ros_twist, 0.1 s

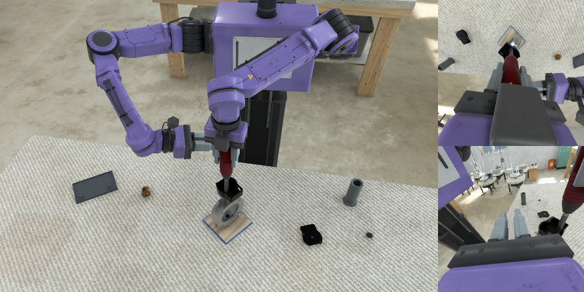R 421 -124 280, -25 95 -20, 97 26 0, 18. L 532 -78 335, -1 -1 -100, -17 -99 1, 35. Camera 1136 -5 1008, -69 -10 -72, -12 99 -3

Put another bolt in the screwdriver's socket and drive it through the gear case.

right_twist: {linear: {x: 0.000, y: 0.000, z: 0.000}, angular: {x: 0.00, y: 0.00, z: 0.00}}
right_gripper: {position: 0.018}
left_twist: {linear: {x: 0.000, y: 0.000, z: 0.000}, angular: {x: 0.00, y: 0.00, z: 0.00}}
left_gripper: {position: 0.000}
